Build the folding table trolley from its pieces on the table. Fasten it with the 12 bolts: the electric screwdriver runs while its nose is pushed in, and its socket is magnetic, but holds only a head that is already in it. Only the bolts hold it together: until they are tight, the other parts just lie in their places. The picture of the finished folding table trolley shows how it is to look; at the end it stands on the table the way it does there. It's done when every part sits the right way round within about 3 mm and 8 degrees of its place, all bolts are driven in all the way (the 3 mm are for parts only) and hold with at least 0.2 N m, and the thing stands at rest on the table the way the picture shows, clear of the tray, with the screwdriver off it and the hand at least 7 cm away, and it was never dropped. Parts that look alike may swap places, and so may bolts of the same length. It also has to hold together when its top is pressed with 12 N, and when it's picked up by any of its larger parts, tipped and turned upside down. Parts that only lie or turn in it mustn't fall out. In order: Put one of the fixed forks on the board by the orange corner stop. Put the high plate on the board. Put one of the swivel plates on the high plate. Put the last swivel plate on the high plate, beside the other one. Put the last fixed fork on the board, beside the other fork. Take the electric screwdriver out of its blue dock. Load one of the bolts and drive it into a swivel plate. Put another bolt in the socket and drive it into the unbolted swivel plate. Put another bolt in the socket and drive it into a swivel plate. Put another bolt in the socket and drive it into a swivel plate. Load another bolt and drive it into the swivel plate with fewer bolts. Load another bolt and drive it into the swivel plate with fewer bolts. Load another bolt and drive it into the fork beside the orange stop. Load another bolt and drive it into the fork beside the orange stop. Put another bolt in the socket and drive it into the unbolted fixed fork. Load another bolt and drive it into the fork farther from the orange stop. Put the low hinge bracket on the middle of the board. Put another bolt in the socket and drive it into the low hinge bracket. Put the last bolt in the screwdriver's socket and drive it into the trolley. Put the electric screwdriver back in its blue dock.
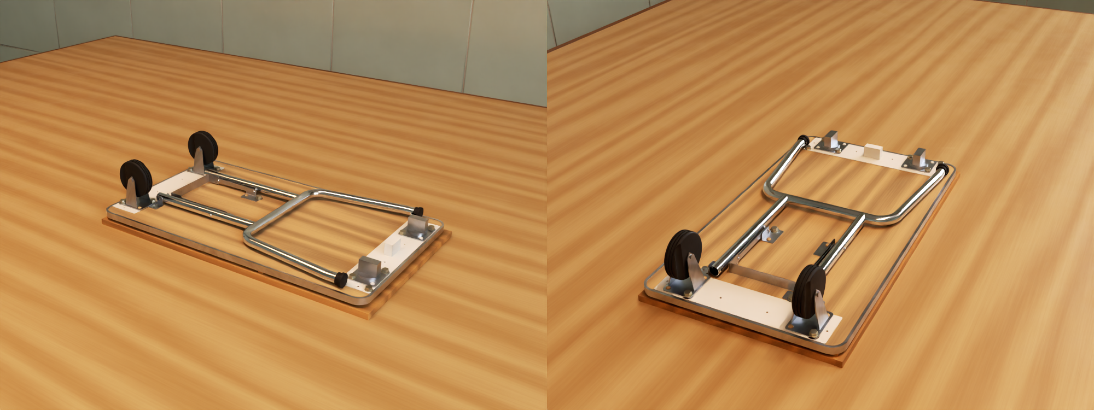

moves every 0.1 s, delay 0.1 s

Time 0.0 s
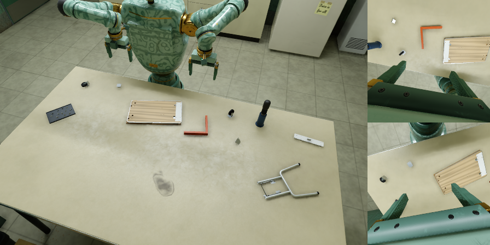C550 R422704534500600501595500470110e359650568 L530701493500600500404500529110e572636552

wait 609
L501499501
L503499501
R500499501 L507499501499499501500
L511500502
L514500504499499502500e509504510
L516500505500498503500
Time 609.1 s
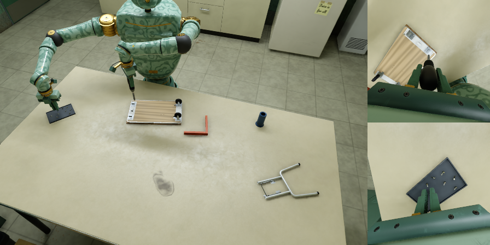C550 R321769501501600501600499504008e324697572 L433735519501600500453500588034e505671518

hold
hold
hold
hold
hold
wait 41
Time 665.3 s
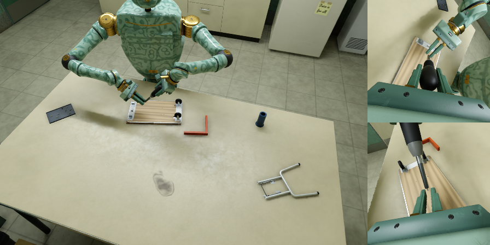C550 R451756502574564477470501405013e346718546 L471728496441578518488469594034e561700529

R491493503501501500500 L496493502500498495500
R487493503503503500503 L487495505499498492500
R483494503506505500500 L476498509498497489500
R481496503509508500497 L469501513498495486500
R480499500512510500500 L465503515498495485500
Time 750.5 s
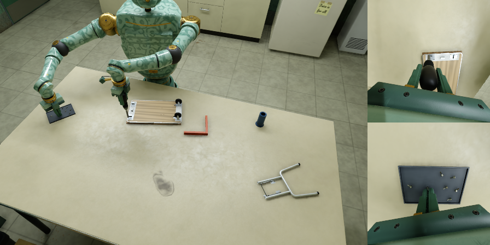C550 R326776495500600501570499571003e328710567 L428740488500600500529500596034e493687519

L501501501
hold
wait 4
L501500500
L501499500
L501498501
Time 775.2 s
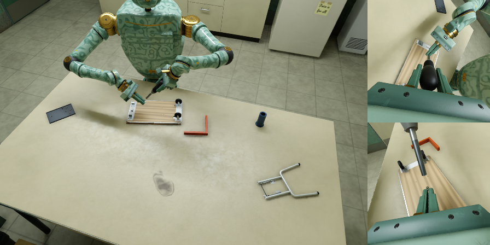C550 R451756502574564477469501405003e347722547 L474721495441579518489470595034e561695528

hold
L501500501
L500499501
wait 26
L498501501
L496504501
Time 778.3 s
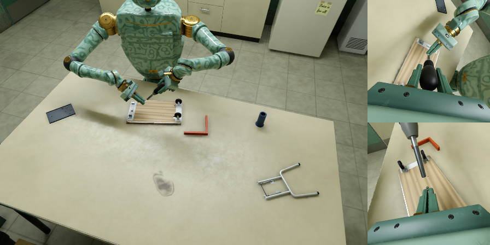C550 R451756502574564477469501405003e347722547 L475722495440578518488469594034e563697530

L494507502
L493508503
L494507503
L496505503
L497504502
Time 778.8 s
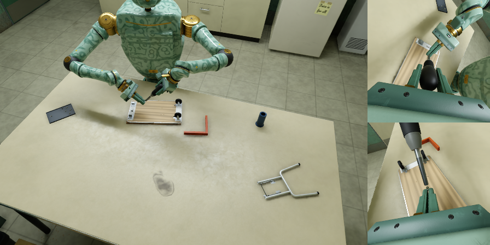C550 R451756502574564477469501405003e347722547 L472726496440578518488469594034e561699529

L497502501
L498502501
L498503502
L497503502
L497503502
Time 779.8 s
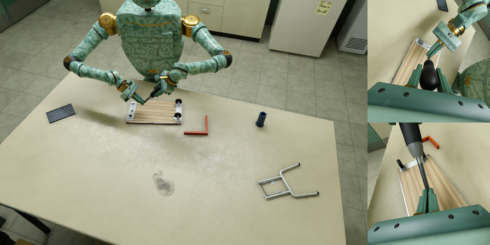C550 R451757502573564477469501405003e347721548 L470729497440578518488469594034e560701529

hold
L499502501500500500500
hold
hold
L498503502
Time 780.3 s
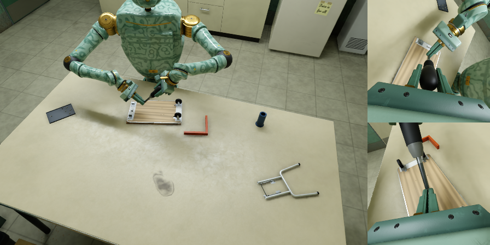C550 R451757502573565477469501405003e347721548 L470730496440578518488469594034e560701529

hold
hold
L499502502
L499501501
L500498500
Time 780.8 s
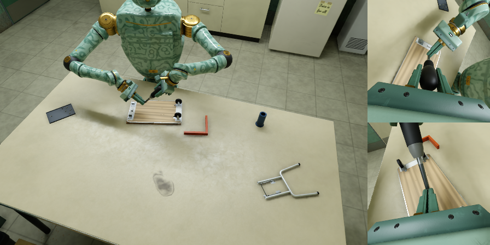C550 R451757502573565477469501405003e347721547 L470730496440578518487469594034e560701529

L502496500
L501496500
hold
hold
hold
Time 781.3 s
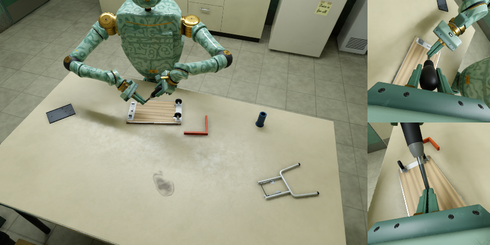C550 R451756502574564477469501405003e347721547 L471729496440578518488469594034e560700529

hold
hold
hold
hold
hold
hold
hold
hold
hold
R500500501500500500510
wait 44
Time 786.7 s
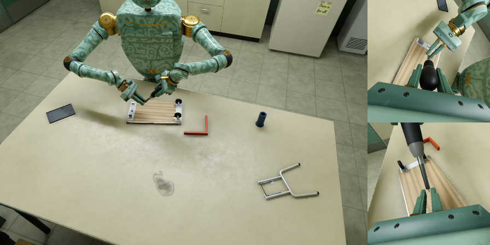C550 R451756502574564477469501405013e347721548 L471729496440578518488469594034e560700529

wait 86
L502498501
L504496500
R499498501 L504493499
R497495502 L504490498499501499500
R491493502500499500500 L499491498497503497500
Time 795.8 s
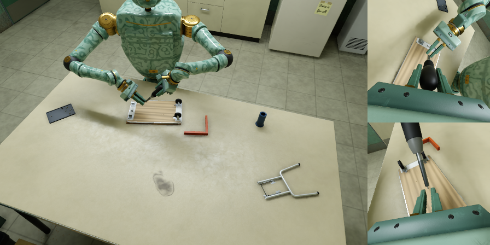C550 R451756502574564477469501405013e347721548 L472727495440578518488469594034e561700529

R484492502500499501500 L491493499495505494500
R474494501500499504500 L481498500493507491500
R464498501500498506500 L475501501492509490500
R456500500500497508500 L471503501491510489500
R450501498499496509500 L469504501490510488500
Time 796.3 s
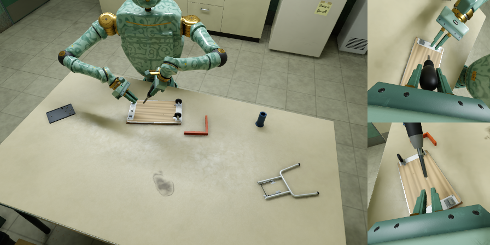C550 R437753502570568479472499404013e340716552 L464726495455588516497481598034e552694523

R449503496499495510500 L469505500490510487500
R451504495500495510500 L469504500491510487500
R450505495500496511500 L468503500492511488500
R448505496500496511500 L467503500493511488500
R447506498500496511500 L469504501494511487500
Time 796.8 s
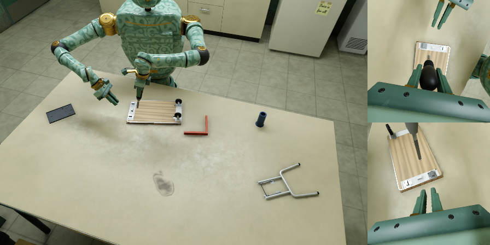C550 R410755500558580483481493402013e331707561 L447730494480598507514496599034e528687516

R448507499500495510500 L472505501494510488500
R449507499501495510500 L477507501495509491500
R450506499501495511500 L483508501496506493500
R450504499501495511500 L491507500498504496500
R449504499501495511500 L496505500
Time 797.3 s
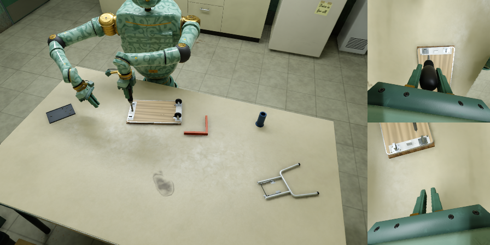C550 R382759498543589488491491401013e326701568 L434734495499600500529500596034e505683517

R449503498501495511500 L498503501
R450503496501495511500
R448502495501495510500 L500499501
R448502495501495510500
R448502496502495511500
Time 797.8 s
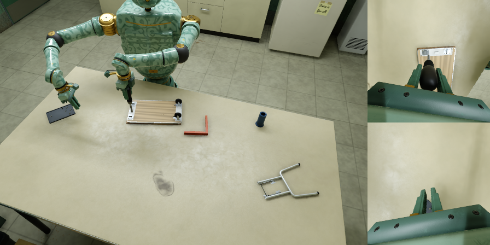C550 R354760496527596493502492400013e325698570 L433735494499600500530500596034e502684517

R449503497502495511500
R448503498502494511500
R448504498502494510500
R453506498502495510500
R459509498502496509500
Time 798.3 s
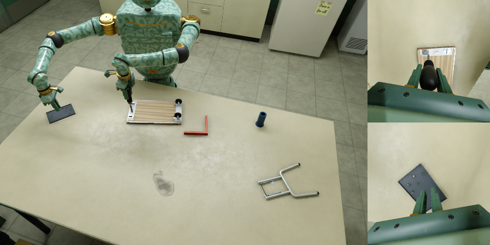C550 R327762495511599498514497401013e326697568 L433735494499600500530500596034e503684517

R470511497501497507500
R481512497500498505500
R490511498
R497508499
R500504499
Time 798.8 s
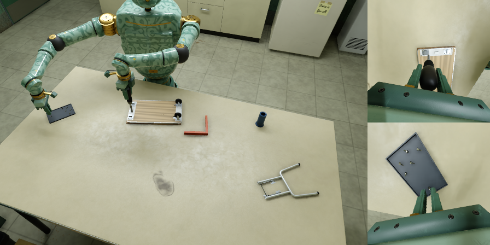C550 R315768493502600500518500402013e328698563 L433735494499600500530500596034e503684517

hold
hold
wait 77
R501500501 L500500500
R500502501 L500501500
R500505501500499501500 L500504501
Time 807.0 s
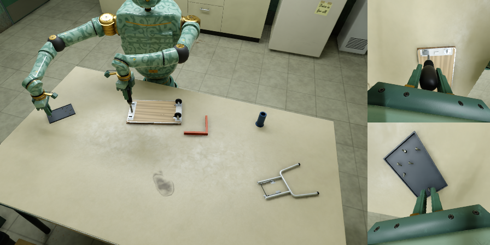C550 R315769493502600500518500402013e328699563 L433736494499600500530500596034e502684517

R500507501 L500506500
R500508500 L499507500
R500508499 L499506501
R500507500e501500497 L500504501
R500506501 L500501500
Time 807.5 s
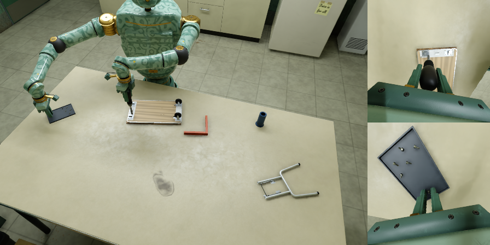C550 R315774493501600500519500402013e329701562 L433739494499600500530500596034e502687517

R500503501
R500502501500500501497 L500499499
R500500501500500501508 L501499500
R500499501500500500497 L502499500
R500499501500500500497 L502499501
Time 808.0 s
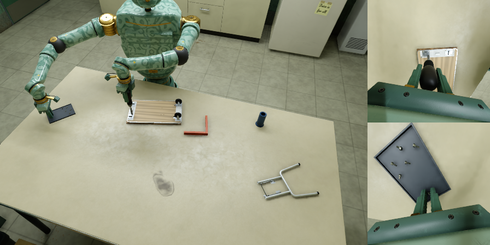C550 R314775493500600500519500402009e329701562 L433740494499600500530500596034e502687517

L500499502
L499500502
L498499501
L499499499
hold
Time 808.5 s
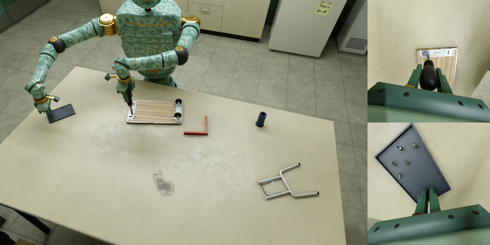C550 R314775493500600500519500402007e329701562 L433740494500600500530500596034e502687517

L501499500
L501500501
L501500501
hold
hold
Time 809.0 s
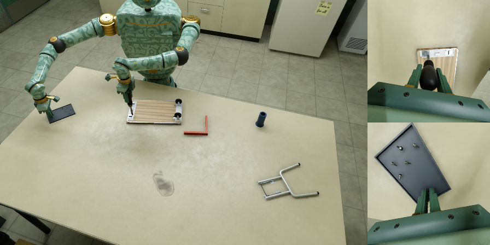C550 R314775493500600500519500402007e329701562 L433740494499600500530500596034e502688517

hold
hold
L500499501
L500499501499500500500
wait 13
R500497500
R501496500
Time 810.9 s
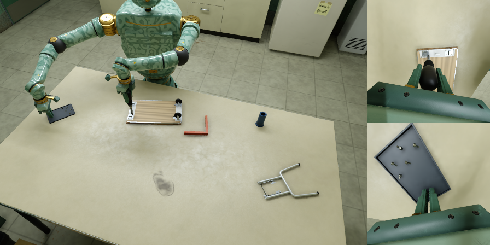C550 R314775493500600500519500402007e329701562 L433741494500600500530500596034e502688517

R503494502
R505493504
R505496504
R506500504
R504504503
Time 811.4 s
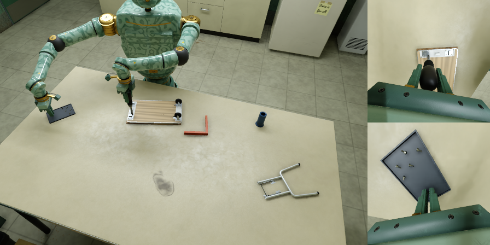C550 R316773494500600500519500402007e328699564 L433741494500600500530500596034e502688517

R501505502
R500504501
R500502501500500500505
R500501501
hold
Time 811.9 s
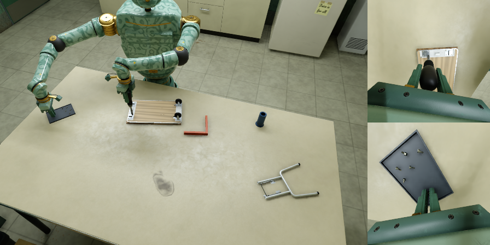C550 R317775495500600500519500402012e328700564 L433741494500600500530500596034e502688517

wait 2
R500498500
R500496500
R500493500
R499490500500500500497
R496488500500500500508
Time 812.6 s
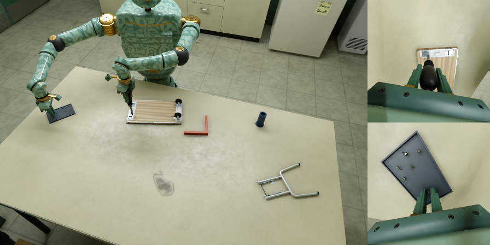C550 R317774495500600500519500402011e327700564 L433741494500600500530500596034e502688517

R494488500
R494491499
R495494499
R497496500
R499498500
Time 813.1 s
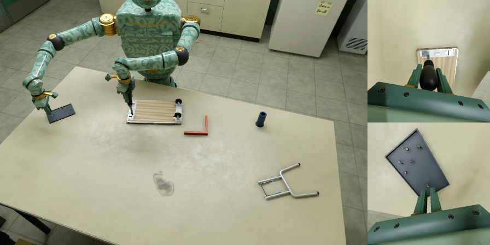C550 R314769494500600500519500402010e327698564 L433741494500600500530500596034e502688517

R500499500499500500503
R500500500499500500503
R500500501500500500497
hold
hold
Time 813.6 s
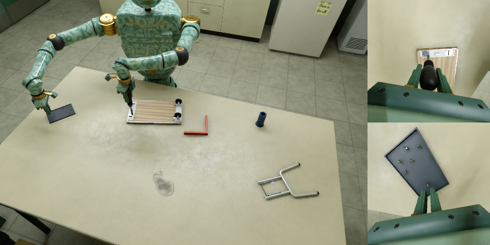C550 R314769494500600500519500402010e327698564 L433741494500600500530500596034e502688517

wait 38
R500501501
R500503501
R500507501
R500509501
R500509500
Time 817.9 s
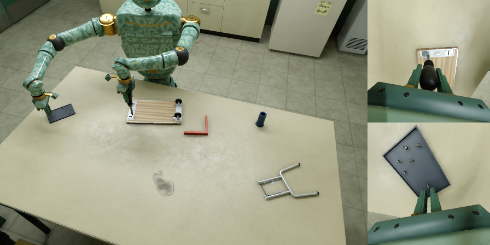C550 R314772494500600500519500402010e328699564 L433741494500600500530500596034e502688517

R500507500
R500505501
R500504501
R500503500
R501502500
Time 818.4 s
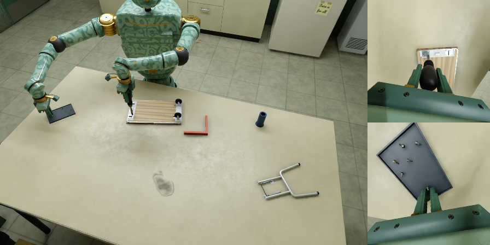C550 R313775494500600500519500402010e328700563 L433741494500600500530500596034e502688517

hold
hold
R500500501500500500497
hold
R500500500500500500497
hold
